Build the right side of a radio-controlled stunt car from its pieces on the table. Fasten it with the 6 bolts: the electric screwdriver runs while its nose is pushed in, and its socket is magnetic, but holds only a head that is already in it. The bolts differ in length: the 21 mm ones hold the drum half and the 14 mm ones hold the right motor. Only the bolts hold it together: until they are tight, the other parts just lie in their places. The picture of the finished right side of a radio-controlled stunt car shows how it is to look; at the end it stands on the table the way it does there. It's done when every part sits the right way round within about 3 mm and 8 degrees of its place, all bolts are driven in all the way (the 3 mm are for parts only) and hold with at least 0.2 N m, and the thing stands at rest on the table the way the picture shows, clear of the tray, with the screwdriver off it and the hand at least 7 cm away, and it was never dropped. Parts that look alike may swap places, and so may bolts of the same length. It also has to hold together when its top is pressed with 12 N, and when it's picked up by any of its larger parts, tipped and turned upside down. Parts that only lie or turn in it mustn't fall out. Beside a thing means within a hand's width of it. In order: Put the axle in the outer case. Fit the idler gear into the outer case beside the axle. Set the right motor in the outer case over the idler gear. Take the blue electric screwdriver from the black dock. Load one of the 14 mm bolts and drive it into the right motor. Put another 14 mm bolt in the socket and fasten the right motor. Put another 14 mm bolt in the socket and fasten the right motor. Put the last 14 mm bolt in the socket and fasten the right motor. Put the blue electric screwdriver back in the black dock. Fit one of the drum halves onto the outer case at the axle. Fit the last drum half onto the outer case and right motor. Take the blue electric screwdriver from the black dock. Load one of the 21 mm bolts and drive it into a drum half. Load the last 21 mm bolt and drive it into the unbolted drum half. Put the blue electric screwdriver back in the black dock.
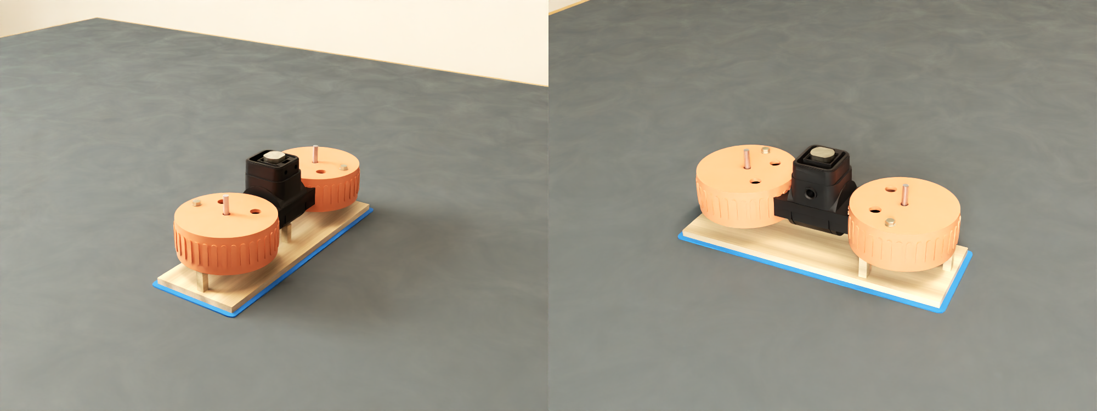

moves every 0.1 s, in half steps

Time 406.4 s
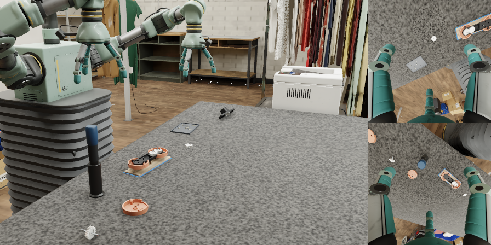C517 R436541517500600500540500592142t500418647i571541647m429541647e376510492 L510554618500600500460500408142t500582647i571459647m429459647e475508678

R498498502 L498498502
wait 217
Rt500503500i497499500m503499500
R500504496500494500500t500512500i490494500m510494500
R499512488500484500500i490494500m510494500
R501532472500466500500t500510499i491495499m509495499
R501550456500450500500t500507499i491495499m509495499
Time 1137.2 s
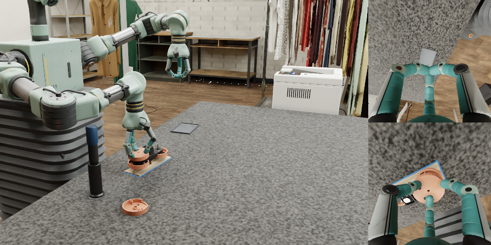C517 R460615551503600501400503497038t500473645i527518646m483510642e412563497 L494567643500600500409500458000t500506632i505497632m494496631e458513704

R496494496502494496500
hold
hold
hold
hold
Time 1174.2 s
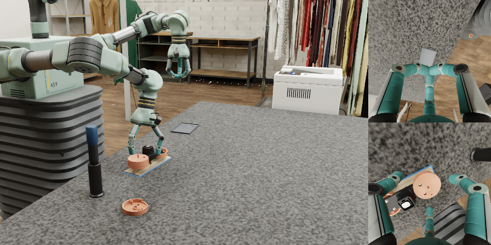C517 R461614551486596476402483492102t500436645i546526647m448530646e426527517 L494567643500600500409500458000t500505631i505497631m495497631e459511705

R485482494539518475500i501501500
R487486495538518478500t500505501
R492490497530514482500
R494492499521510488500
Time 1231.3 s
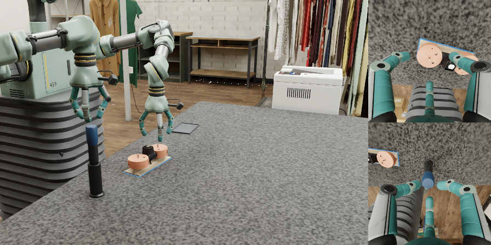C517 R431570507500600499419499441045t500468645i526515645m475515645e372523471 L475608577500600499523499403088t500553647i546474647m455474647e475519642

hold
hold
R500498504
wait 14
R498500502
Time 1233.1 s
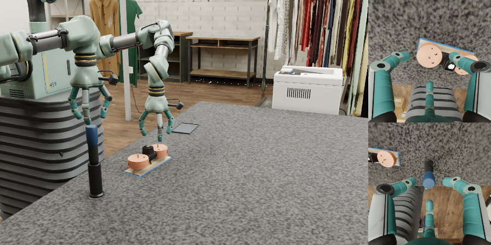C517 R432570507500600500420499440062t500461647i534520647m466519646e373523471 L475608577500600499523499403088t500553647i546474647m455474647e475519642

R498508504
R498522504
R501540506
R503560506
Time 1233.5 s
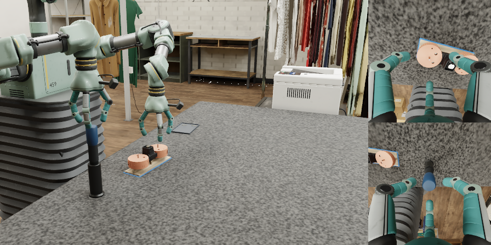C517 R432573508500600500420499441062t500461647i534520647m466519646e373524471 L475608577500600499523499403088t500553647i546474647m455474647e475519642

R503578506
R502588504
R500592504
R498588504
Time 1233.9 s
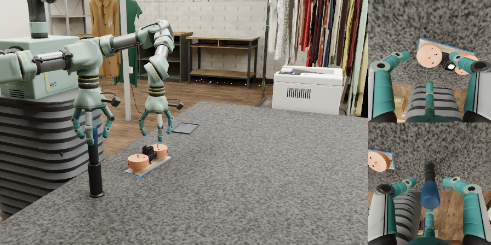C517 R432588508499600500420499440062t500461647i534520647m466519646e374532470 L475608577500600499523499403088t500553647i546474647m455474647e475519642

R496578504
R496560502
R496542502
hold
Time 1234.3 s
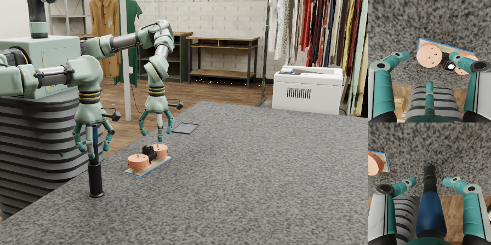C517 R432598508499600500420499440062t500461647i534520647m466519646e374538469 L475608577500600499523499403088t500553647i546474647m455474647e475519642

hold
hold
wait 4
R500500502
R500504502
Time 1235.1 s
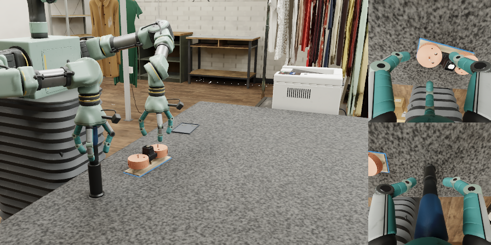C517 R432599508500600500420499441062t500461647i534520647m466519646e374539469 L475608577500600499523499403088t500553647i546474647m455474647e475519642

R498506502
R498506502
R496504504
R498502504
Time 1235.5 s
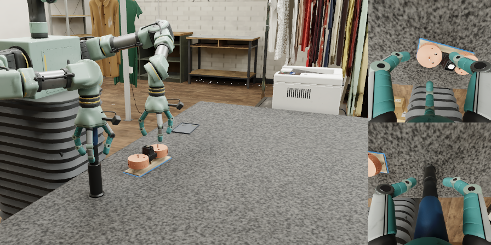C517 R432600508500600500420499441062t500461647i534520647m466519646e374539469 L475608577500600499523499403088t500553647i546474647m455474647e475519642

R498502504
R498502502
R498502502
R498502502
R498504502
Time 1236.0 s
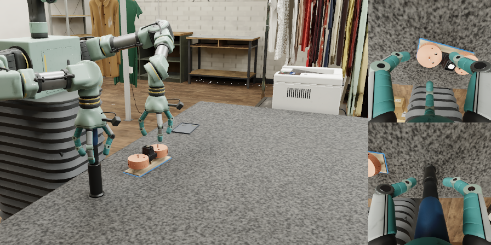C517 R432601508500600500420499441062t500461647i534520647m466519646e374540469 L475608577500600499523499403088t500553647i546474647m455474647e475519642

hold
R498498502
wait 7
R498504502
R498508502
R498512502
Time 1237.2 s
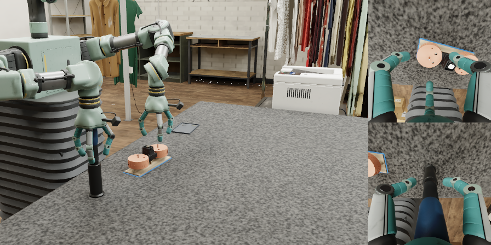C517 R432601508500600500420499440062t500461647i534520647m466519646e374540469 L475608577500600499523499403088t500553647i546474647m455474647e475519642

R498514502t500505500i496497500m504498500
hold
Rt500505500i496497500m504498500
Rt500505500i496498500m504498500
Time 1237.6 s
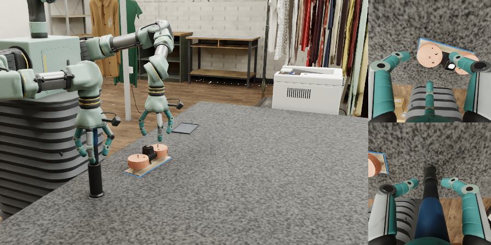C517 R432601508500600499420500441054t500466647i530517647m470518646e374540469 L475607577500600499523499403088t500553647i546474647m455474647e475519642

Rt500505500i496498500m504498500
Rt500505500i496498500m504498500
Rt500505500i496498500m504498500
Rt500505500i496498500m504498500
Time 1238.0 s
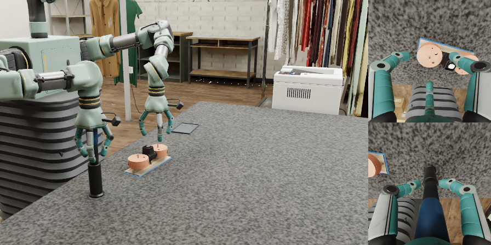C517 R432601508500600499420500441043t500472647i526515647m474515646e374540469 L475608577500600499523499403088t500553647i546474647m455474647e475519642

Rt500505500i496498500m504498500
Rt500505500i496498500m504497500
Rt500505500i496497500m504497500
Rt500505500i496497500m504497500
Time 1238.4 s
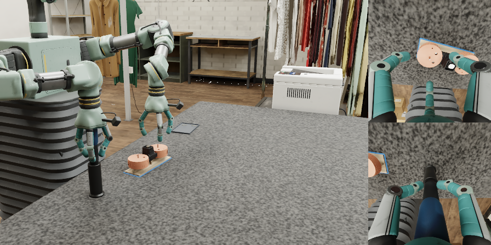C517 R432601508500600499420500441032t500478647i521512647m479513646e374540469 L475608577500600499523499403088t500553647i546474647m455474647e475519642

Rt500505500i496497500m504498500
Rt500505500i499500500m504498500
Rt500499500m504498501
Rt500502499i497498499m501499500
Rt500512494i484490492m513492493
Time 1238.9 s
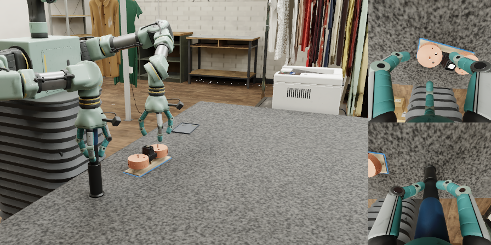C517 R432601508500600499420500441027t500481647i520512647m482510647e374540469 L475608577500600499523499403088t500553647i546474647m455474647e475519642

Rt500522488i472484483m524486483
Rt500527484i467481476m531482477
hold
hold
Rt500525485i468482477
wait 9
Rm530483478
hold
hold
hold
hold
hold
hold
Rt500525486
hold
hold
Ri468481477
hold
Rm530483477
hold
Li500499500m499499500
Lt500506501i505497501m495497501
Ri468482477 Lt500514502i514492502m486492502
Lt500523501i520488501m480488501
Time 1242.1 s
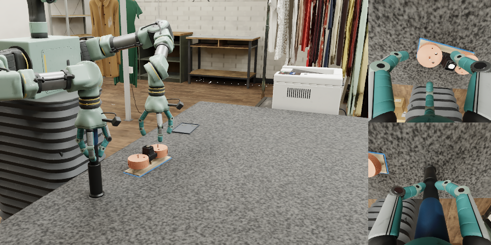C517 R432601508500600499420500440023t500483646i519510646m484510646e374540469 L475608577500600499523499403100t500559648i551471648m450471648e475519642

Lt500523499i520488499m480488499
Lt500514498i513492498m487492498
Lt500507498
Lt500503499
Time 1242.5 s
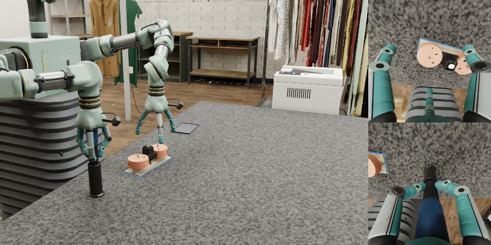C517 R432601508500600499420500440023t500483646i519510646m484510646e374540469 L475608577500600499523499403142t500580647i570460647m430459647e475519642

hold
Lm499500500
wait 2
Lt500495500i497502500m504502500
R496508500 L501500508500492500500t500487500i490506500m511506500
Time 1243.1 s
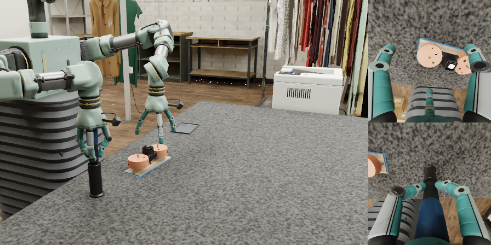C517 R432601508500600499420500440023t500483646i519510646m484510646e374540469 L475608577500600499523499403142t500582646i570460647m430460647e475519642

R496504500 L504502518500482500500t500487500i490506500
R496494502 L508504535500464500500t500490500i491505499m509505499
R496482502 L512506555500444500500t500493500i491505499m509505499
R496462502 L517510575500424500500t500495500i490506500m510506500
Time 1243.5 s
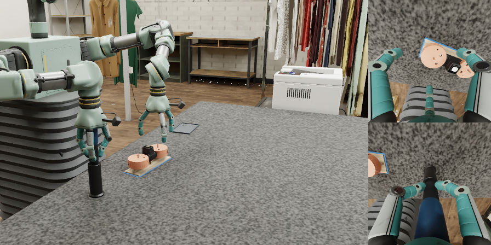C517 R432601508500600500420500440023t500482646i519510646m484509646e374540469 L477608581500600499537499407116t500567647i557467647m443467647e476520646

R494440503 L518512589500410500500t500495500i489506500m510506500
R494416503500500500500 L521514598500402500500t500494500i489506500m511506500
R494402503 L522516604500398502500t500493500i490506500m510506500
R496392502 L524516606500398502500t500492500i490506499m510506500
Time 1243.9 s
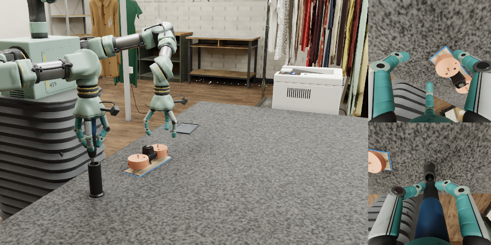C517 R431591508500600500420500440023t500483646i519510646m484509646e373535469 L480611595500600499577499436092t500560647i545474646m455474647e477522659

R498390504502500500500 L524518606500396502500t500492500i490506495m510506495
R501396508507498495500 L524518604500396500500t500491500i490506491m510506491
R503408512515496488500 L522518604500396500500t500491500i488507487m511506487e486520592
R506426517526494481500 L524516602500396500500t500489496i490506490m510506490
